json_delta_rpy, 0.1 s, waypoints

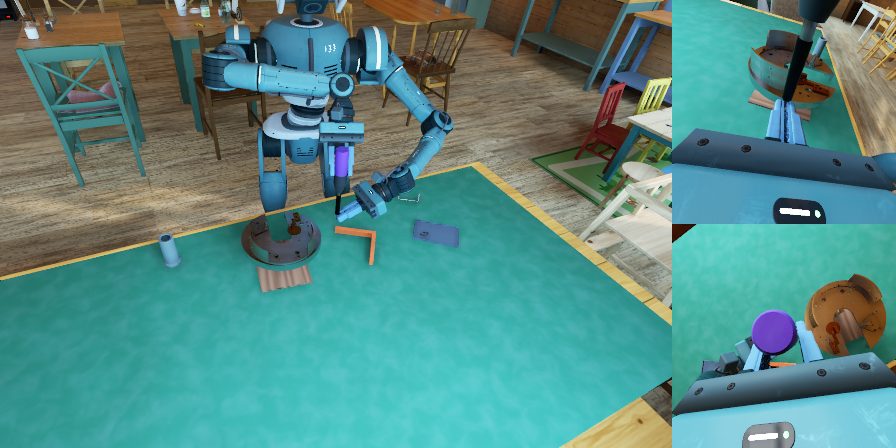R 534 29 305, 56 -5 -82, -9 -100 0, 35. L 526 40 146, 24 -90 -37, -97 -26 0, 3. Base. Camera 1368 -167 876, -73 17 -66, 18 98 6

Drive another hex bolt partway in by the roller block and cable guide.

{"right": {"position": {"x": -2.0, "y": -0.7, "z": -0.1}, "rotation": {"roll": 0.3, "pitch": -0.6, "yaw": 0.0}, "grip": 0.01}, "left": {"position": {"x": -1.2, "y": 0.4, "z": 0.9}, "rotation": {"roll": -0.2, "pitch": -0.1, "yaw": -0.1}, "grip": 0.00}, "base": {"forward": -0.2, "left": -0.3, "turn_left": 0.0}}
